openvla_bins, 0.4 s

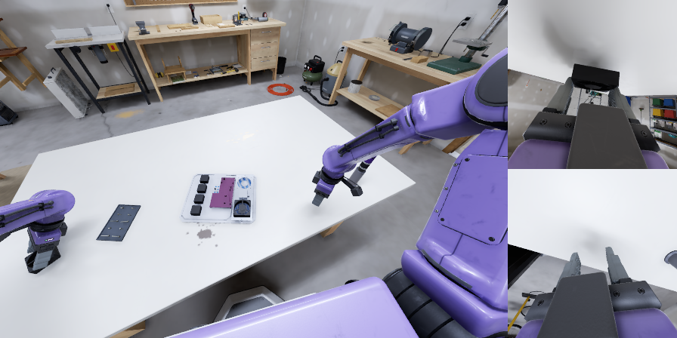R 252 108 653, 1 65 76, 57 -63 54, 49. L -705 285 552, -45 88 18, 78 48 -41, 68. Base. Camera 652, 0 -66 -75

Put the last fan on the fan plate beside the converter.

128 128 128 128 128 128 134 172 99 129 128 158 162 172 128 128 128
